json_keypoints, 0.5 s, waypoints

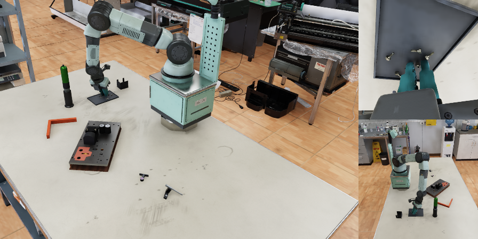R 159 -453 20, -37 -21 -91, 49 -87 0, 10. Camera 1001 1020 933, -59 -60 -54, -74 68 5
{"arm": {"points": [202.7, -428.1, 128.6, 151.3, -439.7, 19.8, 165.9, -465.9, 19.8]}}

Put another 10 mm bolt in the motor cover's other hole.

{"arm": {"points": [219.6, -417.2, 133.1, 151.7, -433.2, 33.4, 171.5, -468.0, 33.5]}}
